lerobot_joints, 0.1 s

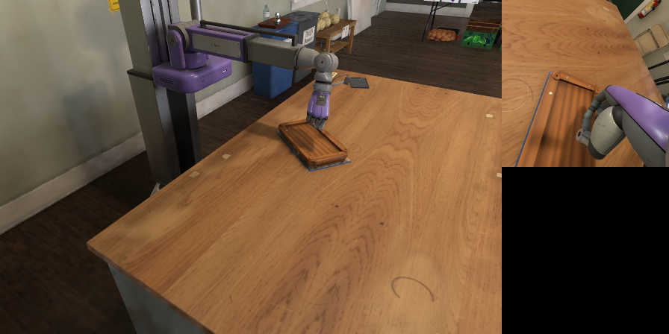R joints 1 90 190 -19 -86 60, 732 -57 103, -24 23 -94, 42 -85 -32, 0, tips 18 41 101, 20 51 99, 7 34 83, -8 31 75, -17 31 67. Torso joints 595. Base. Camera 1160 -1100 698, -47 67 -58, 82 57 -2
{"j1.pos": 1.4, "j2.pos": 89.5, "j3.pos": 190.3, "j4.pos": -19.0, "j5.pos": -86.0, "j6.pos": 59.9, "grip.pos": 0, "thumb_x.pos": 18.0, "thumb_y.pos": 40.6, "thumb_z.pos": 100.5, "index_x.pos": 20.3, "index_y.pos": 51.4, "index_z.pos": 99.5, "middle_x.pos": 6.5, "middle_y.pos": 34.3, "middle_z.pos": 83.4, "ring_x.pos": -8.4, "ring_y.pos": 30.6, "ring_z.pos": 75.4, "little_x.pos": -17.2, "little_y.pos": 31.2, "little_z.pos": 66.6, "t1.pos": 595.0, "forward.pos": 0.0, "left.pos": 0.0, "turn_left.pos": 0.0}

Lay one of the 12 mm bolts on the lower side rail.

{"j1.pos": 0.5, "j2.pos": 89.8, "j3.pos": 181.2, "j4.pos": -11.3, "j5.pos": -84.9, "j6.pos": 41.9, "grip.pos": 0, "thumb_x.pos": 17.0, "thumb_y.pos": 36.6, "thumb_z.pos": 103.5, "index_x.pos": 18.3, "index_y.pos": 59.7, "index_z.pos": 103.8, "middle_x.pos": 6.7, "middle_y.pos": 35.2, "middle_z.pos": 86.0, "ring_x.pos": -8.3, "ring_y.pos": 31.8, "ring_z.pos": 77.9, "little_x.pos": -18.0, "little_y.pos": 31.1, "little_z.pos": 69.3, "t1.pos": 595.0, "forward.pos": 0.0, "left.pos": -0.1, "turn_left.pos": 0.0}
